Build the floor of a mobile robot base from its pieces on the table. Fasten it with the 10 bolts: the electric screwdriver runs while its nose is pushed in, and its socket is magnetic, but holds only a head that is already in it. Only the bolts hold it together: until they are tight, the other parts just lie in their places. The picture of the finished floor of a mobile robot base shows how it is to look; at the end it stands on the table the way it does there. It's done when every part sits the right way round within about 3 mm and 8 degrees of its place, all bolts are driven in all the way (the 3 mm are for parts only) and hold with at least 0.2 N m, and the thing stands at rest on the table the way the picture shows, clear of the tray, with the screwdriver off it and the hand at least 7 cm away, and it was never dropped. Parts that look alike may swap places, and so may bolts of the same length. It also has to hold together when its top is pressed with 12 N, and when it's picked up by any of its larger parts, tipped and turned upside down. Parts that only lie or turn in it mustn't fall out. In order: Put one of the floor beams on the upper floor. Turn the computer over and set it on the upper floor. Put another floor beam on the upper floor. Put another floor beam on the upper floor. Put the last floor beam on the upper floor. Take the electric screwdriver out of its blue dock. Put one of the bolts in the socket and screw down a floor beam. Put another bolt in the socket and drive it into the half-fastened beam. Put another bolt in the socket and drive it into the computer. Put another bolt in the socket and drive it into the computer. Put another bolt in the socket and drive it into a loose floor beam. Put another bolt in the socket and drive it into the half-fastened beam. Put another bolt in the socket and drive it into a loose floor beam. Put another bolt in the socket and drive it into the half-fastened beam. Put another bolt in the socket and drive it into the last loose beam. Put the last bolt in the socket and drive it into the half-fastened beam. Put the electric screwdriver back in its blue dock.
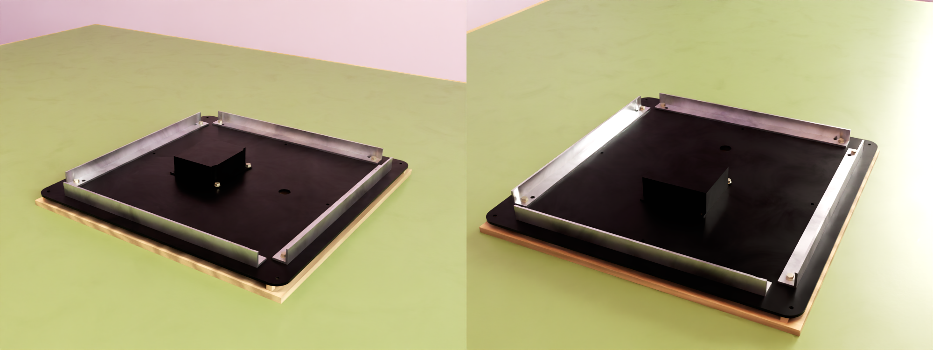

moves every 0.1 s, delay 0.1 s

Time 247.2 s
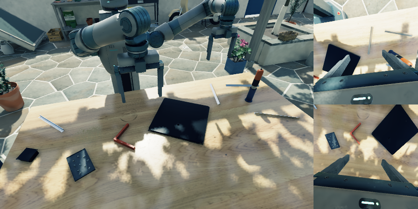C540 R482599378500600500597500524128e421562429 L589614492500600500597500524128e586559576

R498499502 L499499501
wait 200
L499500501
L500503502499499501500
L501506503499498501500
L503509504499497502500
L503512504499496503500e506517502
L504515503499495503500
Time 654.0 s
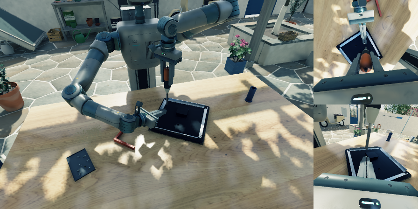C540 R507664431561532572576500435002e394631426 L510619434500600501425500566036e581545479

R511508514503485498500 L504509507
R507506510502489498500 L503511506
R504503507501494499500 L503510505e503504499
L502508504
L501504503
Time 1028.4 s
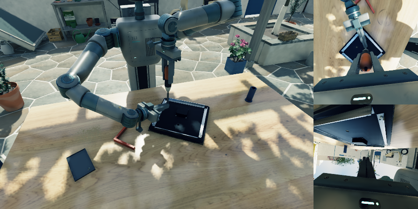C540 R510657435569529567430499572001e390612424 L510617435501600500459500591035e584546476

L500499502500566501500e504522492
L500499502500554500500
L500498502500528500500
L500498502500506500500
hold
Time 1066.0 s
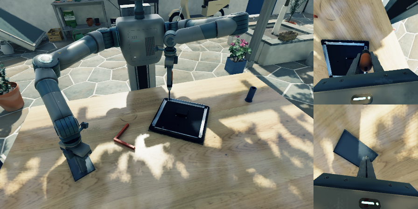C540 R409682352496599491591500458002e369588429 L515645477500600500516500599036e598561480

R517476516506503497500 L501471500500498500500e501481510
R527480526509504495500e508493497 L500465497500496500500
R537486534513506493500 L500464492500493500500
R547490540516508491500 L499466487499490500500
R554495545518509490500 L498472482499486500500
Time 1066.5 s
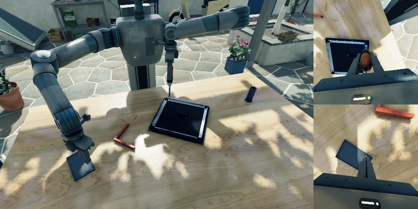C540 R418674361502600501588499453002e371584428 L515633475500600500511499599036e598553484

R558496548519510488500 L497476478500484500500e495485501
R559496549519510487500 L497479476500483500500
R558494549519510487500 L496480475500482500500
R558495549518510486500 L496482475499482500500
R558495549518510486500 L497483475499482500500
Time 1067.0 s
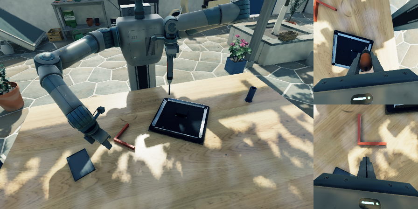C540 R441673380519595526580500441002e375588426 L514624466500600501488499599036e596548484

R558496548518510485500e504519499 L497485475499482500500
R558495546517510484500 L497487474499482500500
R558494545517511484500 L497488474500482499500
R558494545516511483500 L497490475500482499500
R558494545516511483500 L497491476499482500500
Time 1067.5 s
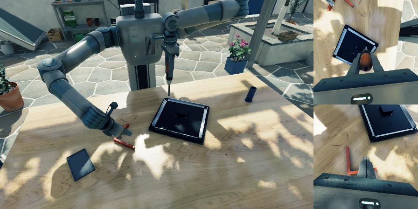C540 R464671399542580543571500430002e375596427 L513619455500600501463499593036e592544482

R558495545515511482500e498530503 L496492476499481500500
R558496545514511482500 L496493476499481500500e488497496
R558495545514511481500 L496495476500482500500
R557494544513510481500 L497497476499482500500
R556494543513510481500 L496499476499483500500
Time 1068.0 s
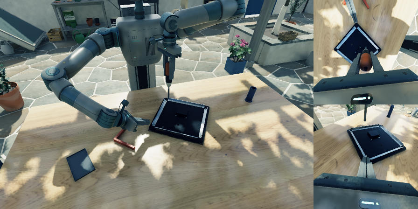C540 R487670418565557550560500420002e374609428 L511617444500600501440500580036e587543480

R553493540511510482500 L497502479499484500500
R547493536510509483500 L498506483500486500500
R538494530508508486500e505534508 L500510490500489500500
R527495522506506490500 L502513496
R517497514503504494500 L503513500
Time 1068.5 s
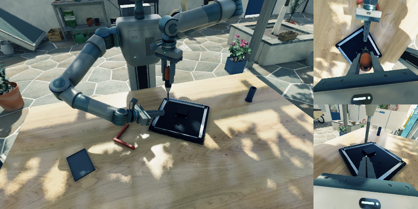C540 R508667434582531547550501413002e375623431 L510620436500600501424500565036e584544477

L503510502499499500500
L502506502
R501499502
hold
hold
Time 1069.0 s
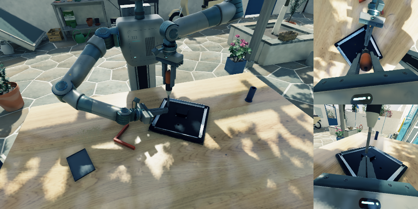C540 R510667435584529546548500412002e376625432 L511624437500600500423500564036e585546477

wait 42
L499498500
L496499498e494499496
L494500496
L495501497
L497502498
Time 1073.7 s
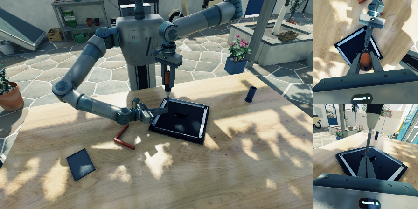C540 R510667435584529546548500412002e376625432 L510624435500600500424500564036e584545476

R500498501 L499502500
L500502501500501500500
L500501501500507500500
L500501501500517500500
L500500502500535500500
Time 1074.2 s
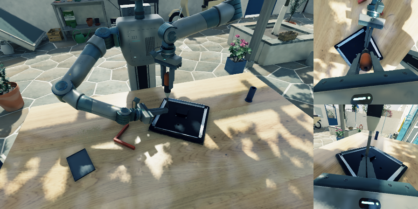C540 R510667435584529546548500412002e376625432 L509626435500600500428500570036e583547475

R500498501500500499500 L500501502500551500500e504517494
L500501502500561500500
L500501503500565500500
L500500503500567500500e504520494
L500500503500560500500
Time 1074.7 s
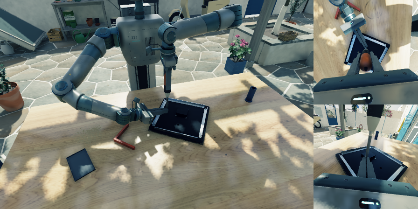C540 R509667435584529546548500412002e376625432 L509626435500600500501500600036e585554473

L501500502500540500500
L501500501500513500500
L500500501500482500500
L500501501500458500500e496490501
L499500501500443500500
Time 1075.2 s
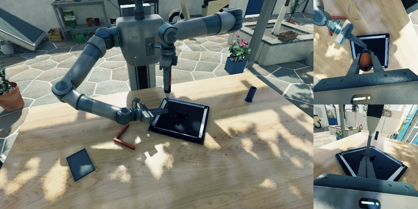C540 R510667435584529546548500412001e376625432 L509626435500600500515500599036e585555473

L500500500500436500500
L500500500500433500500e494484504
R501498501 L501500500500441500500
L500499501500466500500
L500499501499491500500
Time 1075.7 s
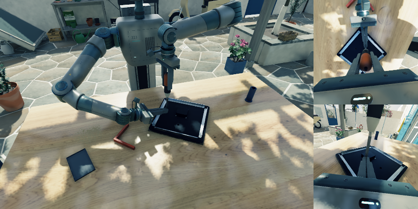C540 R510667435584529546548500412001e376625432 L509626435500600501437500578036e584548475

L500499502
L500499501500504500500
hold
hold
hold
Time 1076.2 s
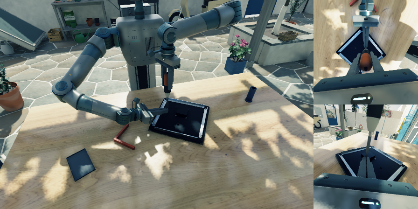C540 R510667435584529546548500412002e376625432 L509626435501600500439500580036e583549474

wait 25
L500497501
L500495501
hold
L500495501
hold
L501497501
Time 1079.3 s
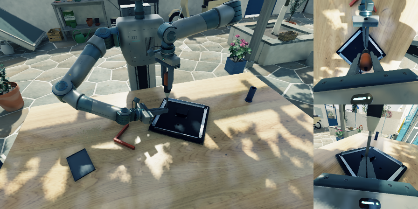C540 R510667435584528546548500412002e376625432 L509625435501600500439500580036e583548474

hold
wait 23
L500497501500502500500
L501496502500504500500
L501496502500510500500
L502496502500515500500
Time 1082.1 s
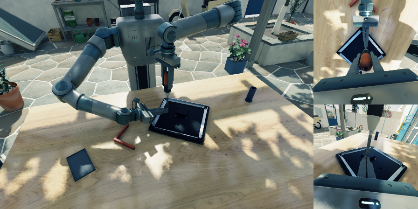C540 R510667435584528546548500412002e376625432 L509625435501600500442500581036e584548475

L502496501500520500500e503505499
L502496501500522501500
L501497501500523501500
L501497502500523500500
L501498502500523500500
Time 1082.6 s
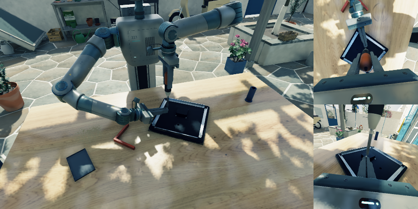C540 R510667435584528546548500412002e376625432 L510624435500600500467500594036e585551474

L501497501500523500500
L501498501500523500500e502506498
L502497501500523500500
L502497501499524500500
R500500502 L501497501500524500500
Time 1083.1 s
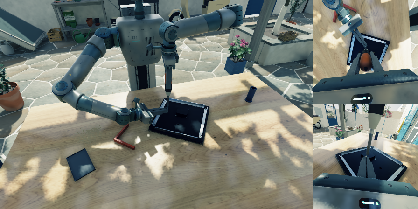C540 R510667435584528546548500412002e376625432 L510624435500600500499500600036e586553474

L501498501500523500500
L502498501500523500500
R500499501 L502498501500520500500
L502497501500516500500
L501497501500510500500
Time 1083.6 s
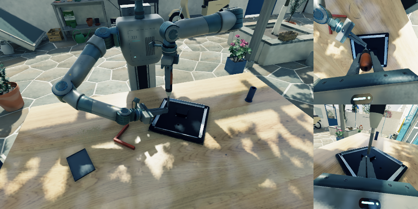C540 R510667435584528546548500412002e376626432 L511624435500600500531500595036e587556473

hold
hold
hold
hold
L500498502
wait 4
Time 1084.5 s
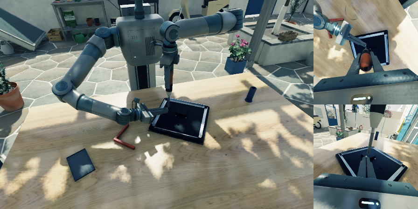C540 R510667435584528546548500412002e376625432 L511623435500600500537500593036e587556473

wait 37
L499499502
L496500503
L493502504
L494503503
L496503502
L499502502e499501499
L500502502500499500500
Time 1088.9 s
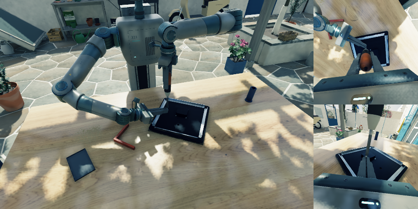C540 R510667435584528546548500412002e376625432 L509625435500600500537500593036e586557472

L501501502500493500500
R500498501 L501500502500483500500
L500500501500465500500
L500500501500449500500e497488504
L500500501500439500500
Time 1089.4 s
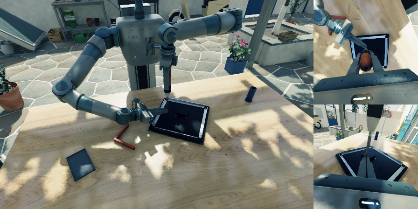C540 R510667435584529546548500412002e376625432 L509626436500600500514500599036e585555473

L501500500500434500500
L501500500500433500500e495483504
L501500500500439500500
L500500501500460499500
L500500501500487499500
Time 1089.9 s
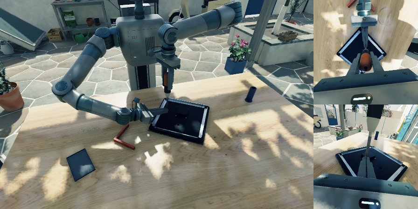C540 R510667435584529546548500412001e376625432 L509626435500600500431500573036e584548475

L500499502500519500500
L500499502500542500500
L501499502500557500500e505518495
L501499502500564500500
L501499502500566501500
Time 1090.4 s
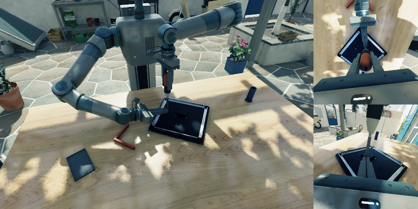C540 R510667435584529546548500412001e376625432 L509626435500600500463500593036e585552473

L500499502500559500500e504516495
L500499502500534500500
L500498502500510500500
L500498501500497500500
L500497501
